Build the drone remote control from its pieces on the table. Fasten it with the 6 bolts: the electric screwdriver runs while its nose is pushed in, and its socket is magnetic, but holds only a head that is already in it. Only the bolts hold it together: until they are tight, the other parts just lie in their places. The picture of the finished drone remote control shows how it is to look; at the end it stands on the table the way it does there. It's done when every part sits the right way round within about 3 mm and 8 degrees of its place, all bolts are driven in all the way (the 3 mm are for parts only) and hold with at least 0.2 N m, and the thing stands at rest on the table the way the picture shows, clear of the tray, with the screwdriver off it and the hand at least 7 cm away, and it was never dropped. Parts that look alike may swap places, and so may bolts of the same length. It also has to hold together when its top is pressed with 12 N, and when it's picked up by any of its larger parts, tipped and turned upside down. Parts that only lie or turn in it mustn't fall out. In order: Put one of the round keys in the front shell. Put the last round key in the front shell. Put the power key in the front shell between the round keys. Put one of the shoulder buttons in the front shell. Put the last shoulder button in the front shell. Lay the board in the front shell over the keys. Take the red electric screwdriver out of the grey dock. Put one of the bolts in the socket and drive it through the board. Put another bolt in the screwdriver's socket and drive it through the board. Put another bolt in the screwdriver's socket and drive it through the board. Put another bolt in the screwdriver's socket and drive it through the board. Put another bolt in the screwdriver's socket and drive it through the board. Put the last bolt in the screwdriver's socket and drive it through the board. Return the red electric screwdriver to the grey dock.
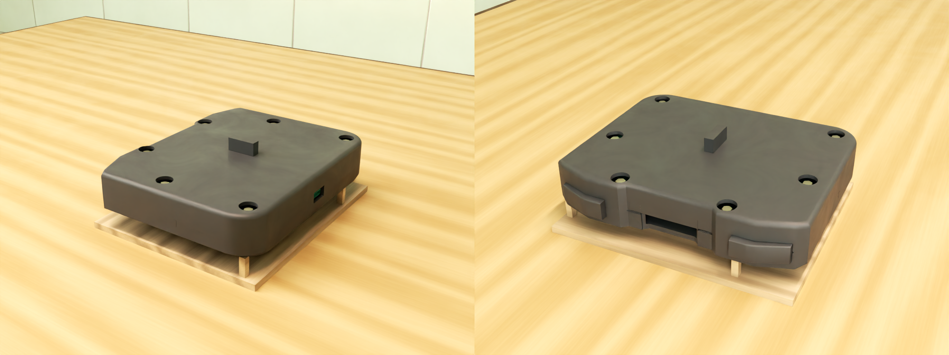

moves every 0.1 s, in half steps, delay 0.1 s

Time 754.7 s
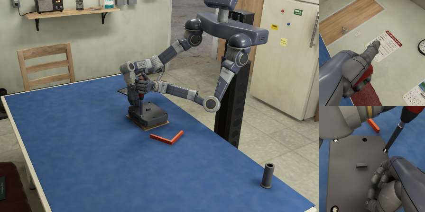C527 R476724690531593521508520402004t517533606i518561608m506543574r490540566l479539560e495687769 L464671660405472484478521595000t569406579i521454589m505465579r489471565l473461572e576707666

hold
hold
hold
hold
hold
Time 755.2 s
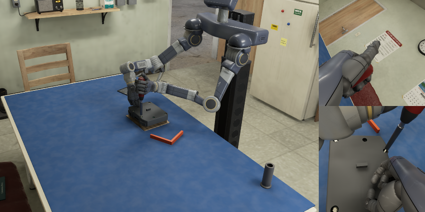C527 R476724690531593521508520402004t517533606i518561608m506543574r490540566l479539560e495687769 L464671660405472484478521595000t569406579i521454589m505465579r489471565l473461572e576707666

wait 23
L502502500
L502508500e497496494
L502512500
L502510498
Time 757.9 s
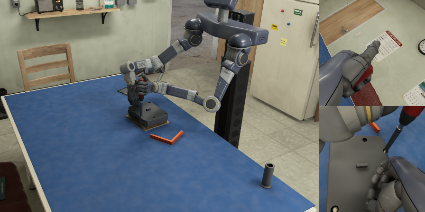C527 R476724690531593521508520402004t517533606i518561608m506543574r490540566l479539560e495687769 L464673660405472484478521595000t569406579i521454589m505465579r489471565l473461572e576707666

L502510500
L502510500
L502508500
L502512500
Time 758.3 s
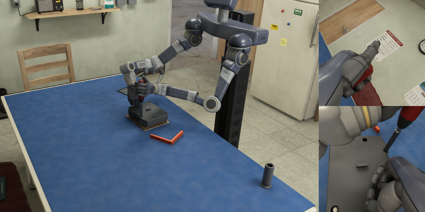C527 R476724690531593521508520402004t517533606i518561608m506543574r490540566l479539560e495687769 L464675659405472484478521595000t569406579i521454589m505465579r489471565l473461572e577707666

R502500500 L502512500
L502510500
L502510502
hold
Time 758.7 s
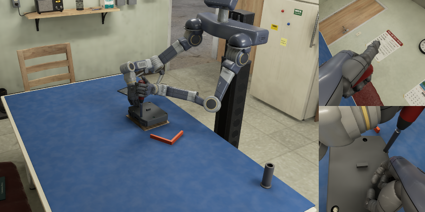C527 R476724690531593521508520402004t517533606i518561608m506543574r490540566l479539560e495687769 L464675660405473484478521595000t569406579i521454589m505465579r489471565l473461572e577707666

hold
L500510500
hold
L502510500
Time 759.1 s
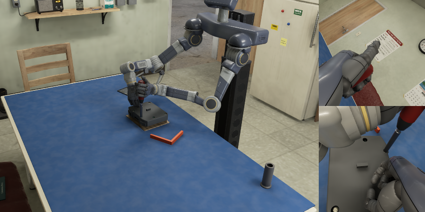C527 R477724690531593521508520402004t517533606i518561608m506543574r490540566l479539560e495687769 L464676660405473484478521595000t569406579i521454589m505465579r489471565l473461572e577707666

hold
hold
hold
hold
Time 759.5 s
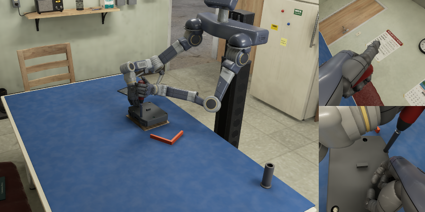C527 R476724690531593521508520402004t517533606i518561608m506543574r490540566l479539560e495687769 L464676660405473484478521595000t569406579i521454589m505465579r489471565l473461572e577707666

hold
L502510500
hold
hold
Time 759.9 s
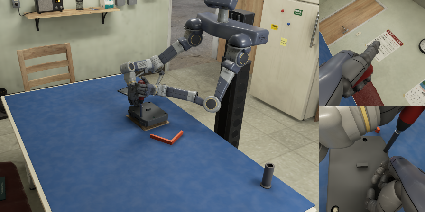C527 R476724690531593521508520402004t517533606i518561608m506543574r490540566l479539560e495687769 L464676660405473484478521595000t569406579i521454589m505465579r489471565l473461572e577707666

L502510500
hold
L504510499
L502510500
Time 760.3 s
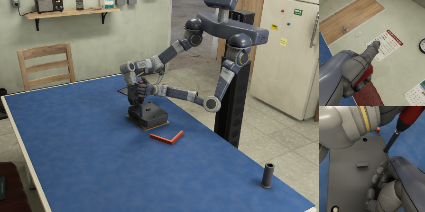C527 R476724690531593521508520402004t517533606i518561608m506543574r490540566l479539560e495687769 L464676660405473484478521595000t569406579i521454589m505465579r489471565l473461572e577707666

hold
hold
hold
L502510502
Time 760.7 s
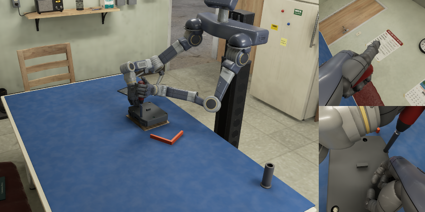C527 R477724690531593521508520402004t517533606i518561608m506543574r490540566l479539560e495687769 L464676660405473484478521595000t569406579i521454589m505465579r489471565l473461572e577707666

hold
hold
hold
L504510499
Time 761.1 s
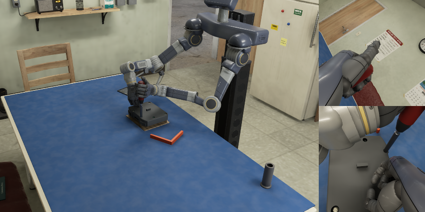C527 R477724690531593521508520402004t517533606i518561608m506543574r490540566l479539560e495687769 L464677660405473484478521595000t569406579i521454589m505465579r489471565l473461572e577707666

hold
hold
hold
hold
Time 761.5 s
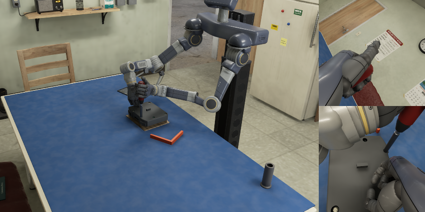C527 R476724690531593521508520402004t517533606i518561608m506543574r490540566l479539560e495687769 L464677660405473484478521595000t569406579i521454589m505465579r489471565l473461572e577707666

hold
hold
hold
hold
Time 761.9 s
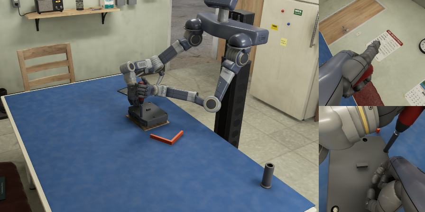C527 R476724690531593521508520402004t517533606i518561608m506543574r490540566l479539560e495687769 L464677660405473484478521595000t569407579i521453590m505464580r489470566l473461572e577707666

hold
hold
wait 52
R502502500
R500512500
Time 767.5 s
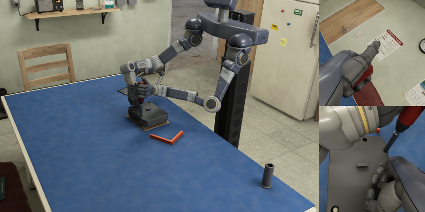C527 R476724690531593521508520402004t517533606i518561608m506543574r490540566l479539560e495687769 L464677660405473484478521595000t569407579i521454590m505465579r489471565l473461572e577707666

R500518500 L502506500
R500516500 L502504500
R500510500 L502500500
R500508500 L502496500
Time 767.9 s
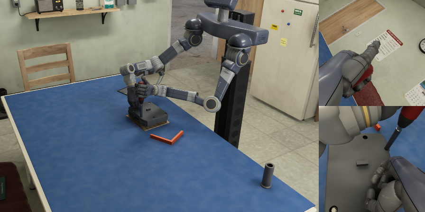C527 R476727690531593521508520402003t517533606i518560608m506543574r490540566l479539560e495688769 L464677660405473484478521595000t569407579i521454590m505465579r489471565l473461572e577707666

L502494500
Ri499501501 L500488502
L500480502
Ri498503501 L502472502
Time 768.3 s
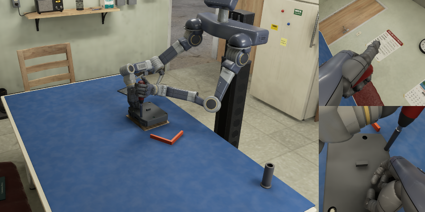C527 R476727690531593520508519402002t517533606i519559607m506543574r490540566l479539560e495688769 L464676660405473484478521595000t569407579i521454589m505465579r489471565l473461572e577707666

R501500506i498503502 L502478502
R500490508 L502484500
R494478523500502500500i499502501 L500488500
R486472547496504501500e495502540 L502486500500500500500
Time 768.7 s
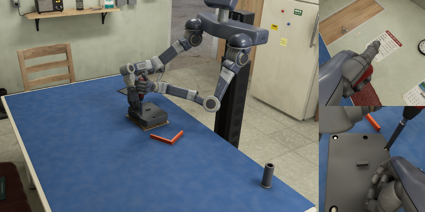C527 R476726690531593521508519402004t517533606i518561609m506543574r490540566l479539560e495688769 L464671660405472484478521595000t569407579i521454589m505465579r489471565l473461572e576707666

R480476569494504501500t500501500i500497499 L503484504498500502500
R475486582492504500500t501504499i501495498m500500498r500500498l500500498 L501484504
R471494587492506500500t501506498i501493497m500500497r500500497l501500497 L500486502498500502500e488492492
R470498589492506501500t500500501i500501500m500500501r500500501l501500500 L500488500
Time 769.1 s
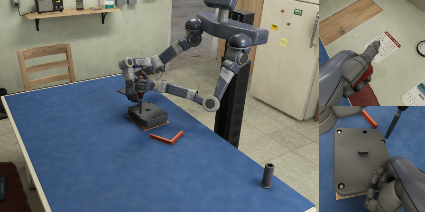C527 R471722704531594516505515401002t517535606i518559608m506543574r490540566l479539560e496691780 L464669660406471484478521595000t569407579i521454589m505465579r489471565l473461572e575706666

R470502589492504501500i500502501r500500502l500500501 L502490500500498500500
R472506589492504501500e520510553 L502488502
R470508589493506503500 L502488502
R468510587493506503500 L502488500498500502500
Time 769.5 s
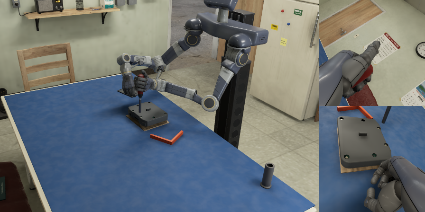C527 R464722723531595508500508400001t517535607i519559608m506543575r490540566l479539559e501695793 L464667660406470483476521595000t569407579i521454589m505465579r489471565l473461572e574705665

R466512588491506504500 L502490500
R468514587491504504500 L502492500500498500500
R468516587491504504500 L504492501
R468520589491506504500 L504490501500498498500
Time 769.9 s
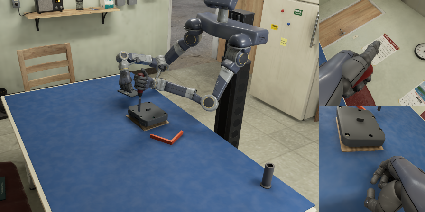C527 R457725742528596500496501400001t517535607i519559608m506543575r490540566l478539559e506697802 L463665660407468483476521595000t569407579i521454589m505465579r489471565l473461572e573705665

R469526585493506503500e510494531 L504490499
R472532577493504505500 L504492499500498498500
R479534561493504505500 L504494499
R489534539 L504494499
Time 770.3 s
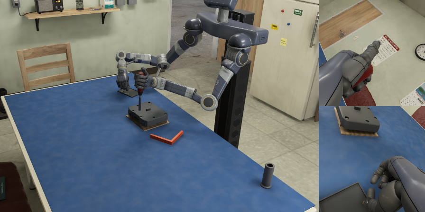C527 R450731760525596492492494401001t517535607i519559608m506543575r490540566l478539559e509696808 L464664660407469482474522594000t569407579i521454589m505465579r489471565l473461572e572705665

R498530521
R501524508500500502500
R504516501 L504498499
hold
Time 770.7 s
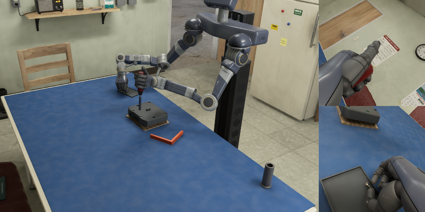C527 R448739766524597490491492401001t517535607i519559608m506543575r490540566l478539559e510697808 L464663660407469482474522594000t569407579i521454589m505465579r489471565l473461572e572705665

hold
hold
hold
hold
hold
R502498500
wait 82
R502496500
R502484498500502500500
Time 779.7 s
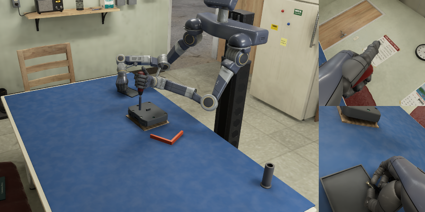C527 R448739766524597490491492401001t517535607i519559608m506543575r490540566l478539559e510697808 L464663660407469482474522594000t569407579i521454589m505465579r489471565l473461572e572705665

R500472498500506500500 L504498499
R500470500500512500500 L506500499502500498500
R502478500500520500500 L508500500
R504492497498524500500 L511496502
